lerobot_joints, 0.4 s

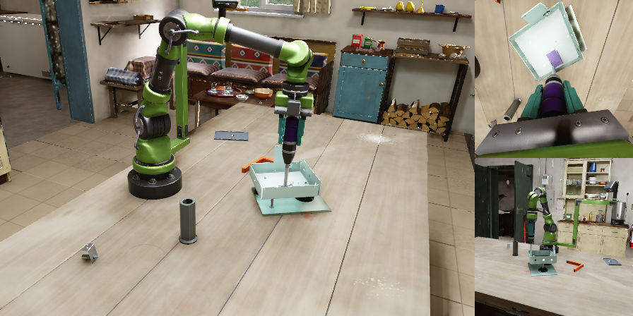R joints 26 20 40 89 -41 91 63, 417 39 993, 0 -1 -100, 96 28 0, 37. Camera 668 -895 1361, -36 84 -41, 91 41 4
{"j1.pos": 25.8, "j2.pos": 19.9, "j3.pos": 40.3, "j4.pos": 89.0, "j5.pos": -40.5, "j6.pos": 91.2, "j7.pos": 63.5, "grip.pos": 40}

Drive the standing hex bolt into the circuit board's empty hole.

{"j1.pos": 25.8, "j2.pos": 19.9, "j3.pos": 40.2, "j4.pos": 89.3, "j5.pos": -40.6, "j6.pos": 90.7, "j7.pos": 63.8, "grip.pos": 0}
